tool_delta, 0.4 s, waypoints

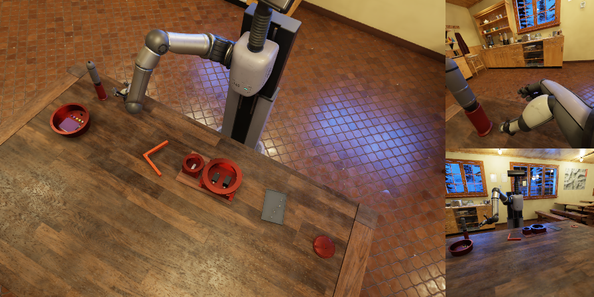R -377 1039 927, -77 51 39, 45 -1 89, 66, tips 13 1 105, 18 80 107, 4 80 105, -10 81 103. Base. Camera 1168, 9 85 52, 100 -10 0

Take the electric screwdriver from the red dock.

R535511543545518479503t500496500i500503499m500501500r500500500 B500500500
